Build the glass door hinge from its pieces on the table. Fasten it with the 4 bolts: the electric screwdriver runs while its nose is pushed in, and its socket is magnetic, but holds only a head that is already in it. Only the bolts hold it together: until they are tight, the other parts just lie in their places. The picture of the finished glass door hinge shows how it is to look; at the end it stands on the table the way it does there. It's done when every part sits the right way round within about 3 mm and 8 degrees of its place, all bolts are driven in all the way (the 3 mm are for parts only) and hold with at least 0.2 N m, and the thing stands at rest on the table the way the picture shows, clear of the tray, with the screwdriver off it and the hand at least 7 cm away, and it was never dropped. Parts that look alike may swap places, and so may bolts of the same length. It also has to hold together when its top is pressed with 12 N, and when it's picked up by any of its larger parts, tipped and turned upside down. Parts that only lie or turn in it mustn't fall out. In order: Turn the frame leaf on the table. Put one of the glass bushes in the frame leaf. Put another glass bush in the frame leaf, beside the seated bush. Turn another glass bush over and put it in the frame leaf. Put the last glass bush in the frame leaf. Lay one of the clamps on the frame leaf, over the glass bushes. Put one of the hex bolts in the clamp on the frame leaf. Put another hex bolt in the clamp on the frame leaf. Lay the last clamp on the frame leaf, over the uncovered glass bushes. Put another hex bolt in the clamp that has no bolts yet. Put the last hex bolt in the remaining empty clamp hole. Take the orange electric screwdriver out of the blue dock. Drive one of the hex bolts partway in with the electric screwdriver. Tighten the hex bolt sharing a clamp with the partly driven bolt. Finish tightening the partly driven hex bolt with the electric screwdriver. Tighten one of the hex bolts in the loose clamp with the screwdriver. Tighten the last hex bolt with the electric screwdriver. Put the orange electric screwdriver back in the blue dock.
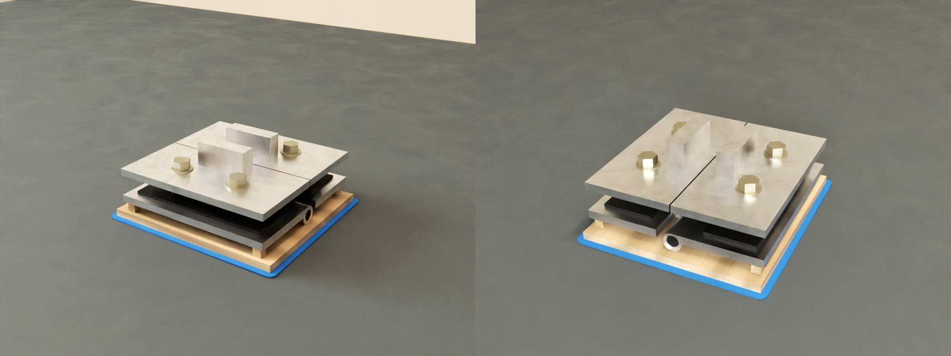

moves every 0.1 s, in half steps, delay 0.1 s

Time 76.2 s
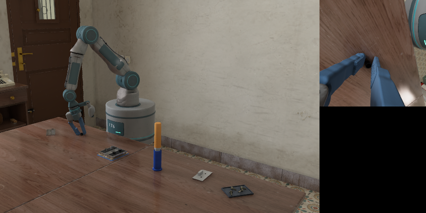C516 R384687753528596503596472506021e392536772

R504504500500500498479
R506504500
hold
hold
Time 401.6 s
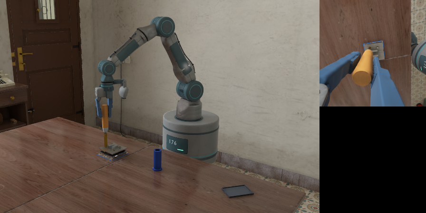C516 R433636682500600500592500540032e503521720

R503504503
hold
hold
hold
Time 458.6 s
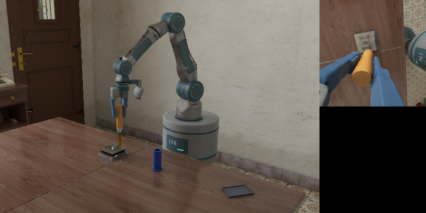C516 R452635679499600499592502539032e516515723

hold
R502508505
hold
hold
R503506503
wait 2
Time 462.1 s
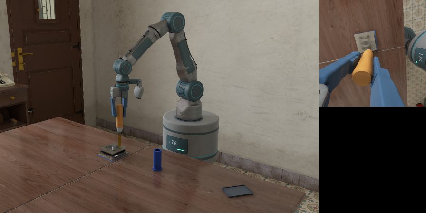C516 R452635679499600499592502539032e517515724

R498474499
R494460498502500501500
R493458497
R494466498
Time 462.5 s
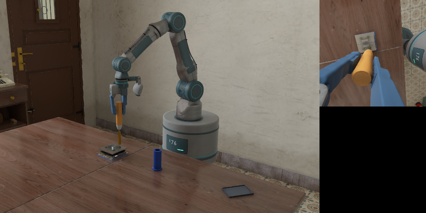C516 R451630679499600501592500539032e518514724

R496478498500500500500
hold
hold
hold
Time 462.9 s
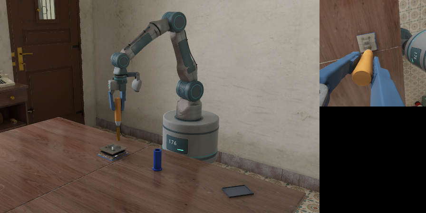C516 R450626679499600502592500539032e518514725

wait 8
R504498502
R504508500
R506518501
R508524501497498501500
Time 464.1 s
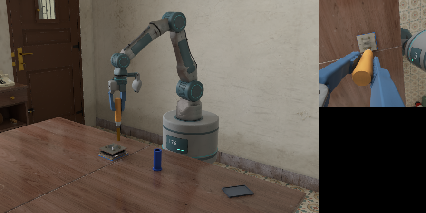C516 R450627679499600502592500539032e518514724

R508524501
R504516502
R503508499
hold
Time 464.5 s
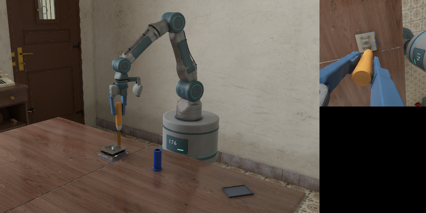C516 R451633679499600501592500540032e516515723

R504498502
hold
hold
hold
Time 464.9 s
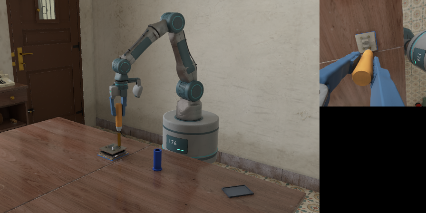C516 R451633679499600501592500540032e516515723

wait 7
R502498501
hold
R502498501
R502498501
hold
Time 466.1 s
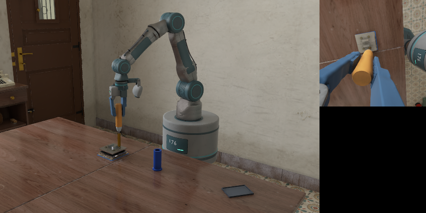C516 R451634679499600501592500540032e516515723

R504498500
R504500500
R504500502
R504498502
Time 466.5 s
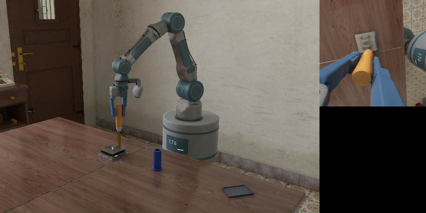C516 R451634679499600501592501540032e516515723

R504498502
R505498502
hold
hold
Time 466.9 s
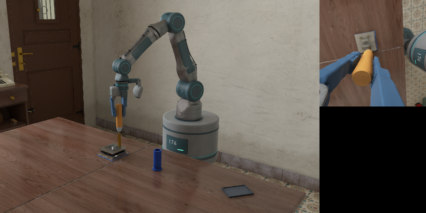C516 R452634679499600501592500540032e516515723

R502496501
R504496502
hold
hold
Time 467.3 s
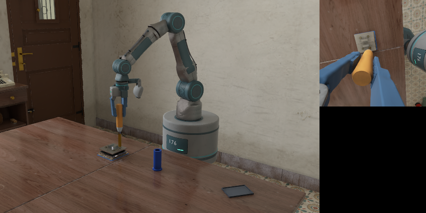C516 R452634679499600501592501540032e516515723

R502498501
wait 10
R502500501
R502504501
hold
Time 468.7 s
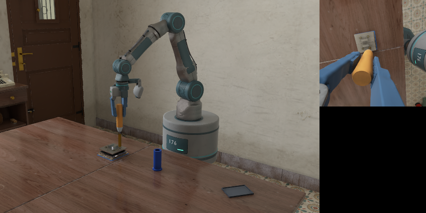C516 R452634679499600501592501540032e516515723

R501504503
R501504503
R502506501
hold
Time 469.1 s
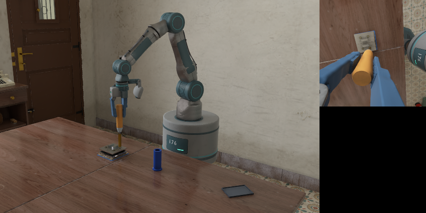C516 R452635679499600500592500540032e516515723

R501506503
hold
hold
R503506503
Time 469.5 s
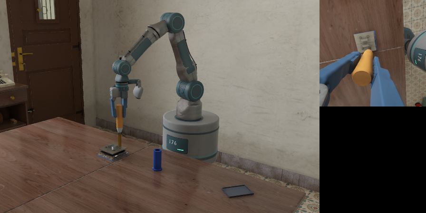C516 R452635679500600500592500540032e516515723

hold
hold
R501506503
R501508503
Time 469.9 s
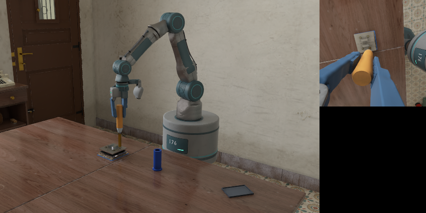C516 R452635679499600500592501540032e516515723

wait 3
R501506503
hold
hold
R503508503
hold
hold
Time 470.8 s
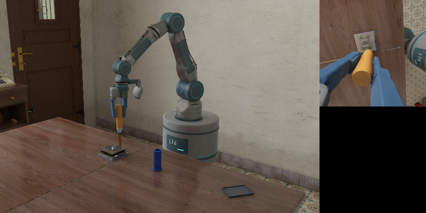C516 R452635679499600500592500540032e516515723

R501506503
hold
hold
R503508503
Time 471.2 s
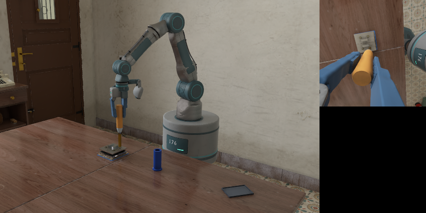C516 R452635679500600500592500540032e516515723

hold
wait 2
R501506503
hold
R501508503
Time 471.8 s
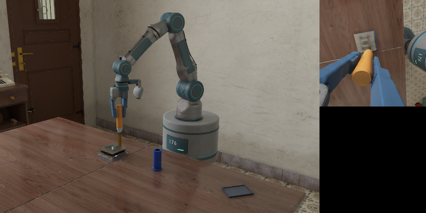C516 R452635679499600500592501540032e516515723

hold
hold
hold
R503506503
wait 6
R501500503
R501492503
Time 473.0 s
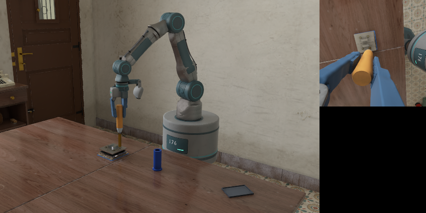C516 R452635679499600500592501540032e516515723

R499486502
R497480501
R495470498501502503500
R495462498
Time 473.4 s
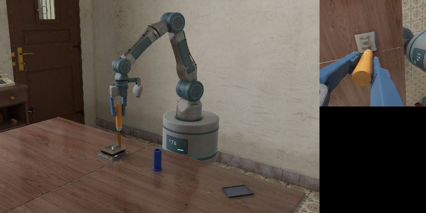C516 R451632679499600501592500540032e517515724

R494464498
R494470498
R496482498
R500490500
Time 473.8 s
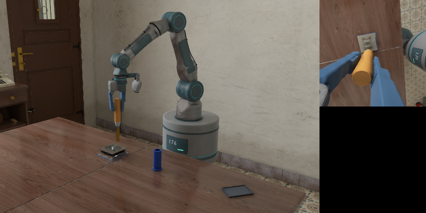C516 R450626679499600501592501539032e518514725

hold
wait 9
R504498500
R508506501
R512516503
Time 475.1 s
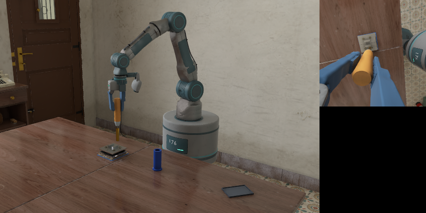C516 R450626678499600501592501539032e518514725

R514522502
R515522500
R511516500
R507512503
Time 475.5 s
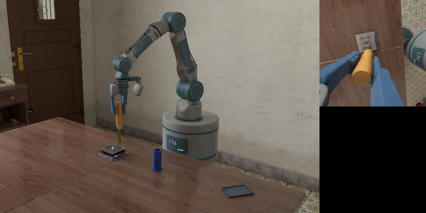C516 R452631679498600501592501539032e518514724

R504504502
hold
hold
hold
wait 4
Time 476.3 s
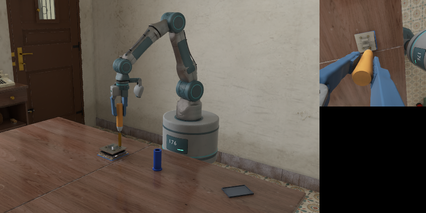C516 R452633679499600501592501539032e517515723

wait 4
R504498502
hold
R502500501
hold
R502498501
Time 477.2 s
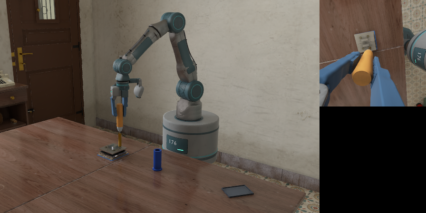C516 R452634679499600501592501539032e517515723

R502498501
hold
R502498501
R504498502
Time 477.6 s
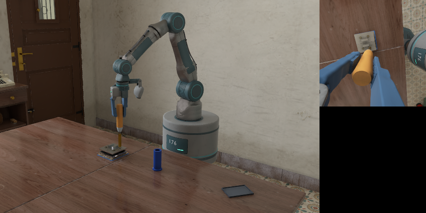C516 R452634679499600501592501539032e517515723

R503500503
hold
R501498503
hold
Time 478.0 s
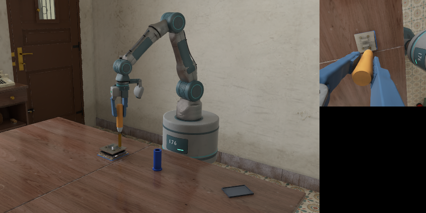C516 R452634679499600501592501539032e517515723

hold
R503498503
hold
hold
hold
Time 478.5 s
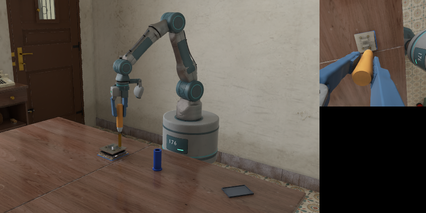C516 R452634679498600500592501539032e517515723

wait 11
R501502503
R501504503
R501506503
hold
R501504503
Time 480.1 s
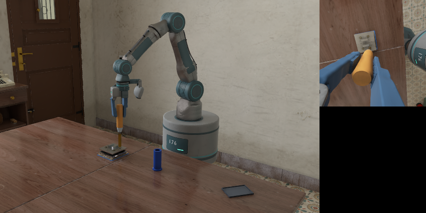C516 R452635679499600500592501539032e517515723

R501504503
R501506503
hold
R503506503
R502506505
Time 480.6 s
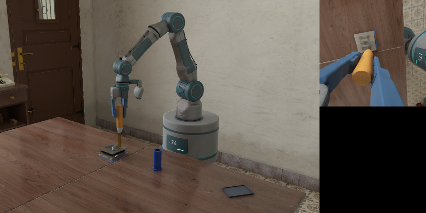C516 R452635679499600500592501539032e516515723

hold
hold
R500506504
hold
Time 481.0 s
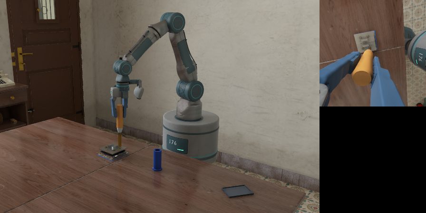C516 R452635679499600500592501539032e516515723

hold
hold
R501508503
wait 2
R502506505
hold
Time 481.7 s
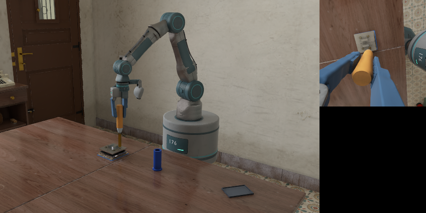C516 R452635679499600500592501539032e516515723

hold
R500508504
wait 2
R501506503
hold
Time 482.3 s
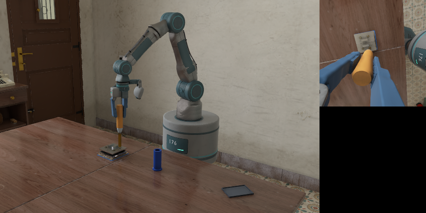C516 R452635679499600499592501539032e516515723

hold
R502508505
hold
hold
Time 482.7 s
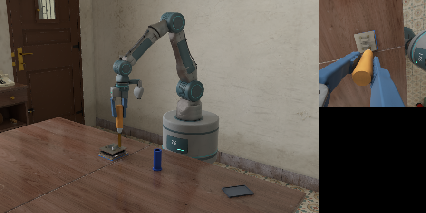C516 R452635679499600500592501539032e516515723

R500506504
hold
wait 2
R503508503
hold
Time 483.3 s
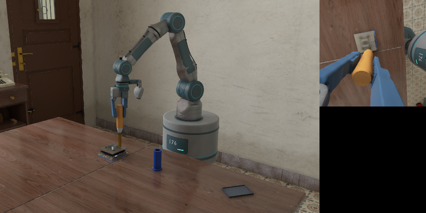C516 R452635679499600499592501539032e516515723

hold
R500508504
hold
hold
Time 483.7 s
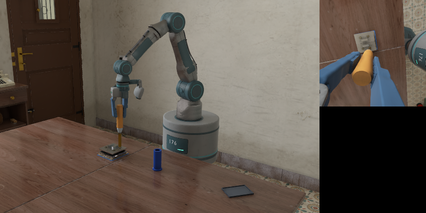C516 R452635679498600500592502539032e516515723

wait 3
R500506504
R501500503
R501492503
R501484503
R498476504
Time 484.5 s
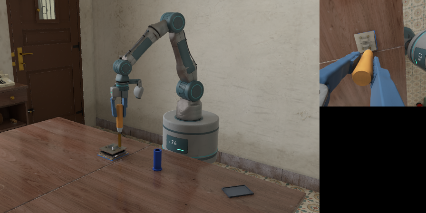C516 R452634679499600500592501539032e517515724

R494464499
R492458499500500500500
R494464498
R494474498502500501500
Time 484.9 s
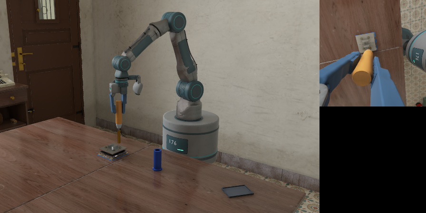C516 R451628679499600501592500539032e518514725

R498486499
R500492500
hold
hold
hold
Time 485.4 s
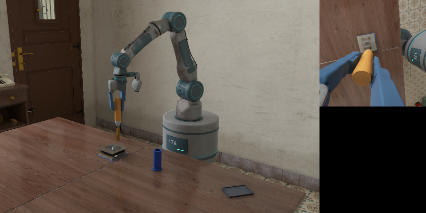C516 R450626679499600502592500539032e519514725

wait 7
R506502501
R511510500498500499500
R513518499497500501500
R515524500497500501500
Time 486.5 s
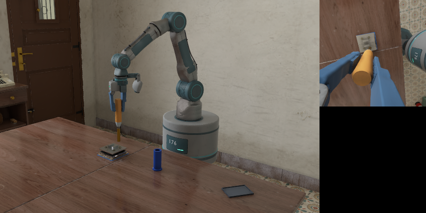C516 R451628679499600501592500539032e518514725

R515524500
R509518499
R503508499
R502500501
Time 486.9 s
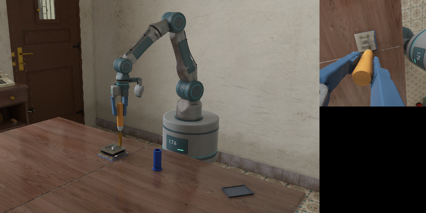C516 R453633679499600501592501539032e518514724

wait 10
R502496501
hold
hold
hold
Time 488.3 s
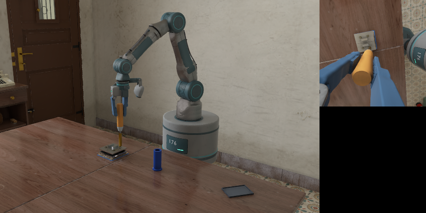C516 R453633679499600501592501539032e517515723

hold
R502496501
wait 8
R502496501
R502498501
hold
R502498501
R502498501
R502500501
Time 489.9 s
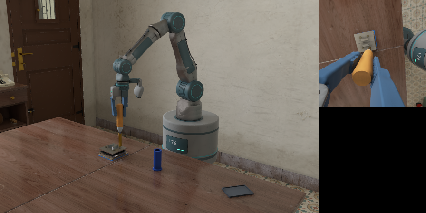C516 R453634679499600501592501539032e517515723

hold
R504498502
hold
R501498503
